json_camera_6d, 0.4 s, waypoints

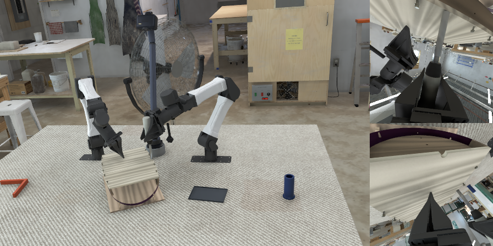R -280 149 1634, 60 80 -2, 75 -55 37, 0. L -173 69 1564, -78 51 -36, 54 28 -79, 29. Camera 852, -8 -92 -37
{"right": {"position": [-0.280, 0.149, 1.634], "rotation": [-0.286, 0.238, 0.928, 0.745, -0.553, 0.372], "gripper": 0.000}, "left": {"position": [-0.173, 0.069, 1.564], "rotation": [0.302, 0.815, 0.494, 0.545, 0.278, -0.791], "gripper": 0.029}}

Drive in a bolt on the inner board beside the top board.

{"right": {"position": [-0.281, 0.149, 1.634], "rotation": [-0.286, 0.239, 0.928, 0.744, -0.555, 0.372], "gripper": 0.000}, "left": {"position": [-0.173, 0.069, 1.564], "rotation": [0.302, 0.815, 0.494, 0.544, 0.278, -0.791], "gripper": 0.019}}
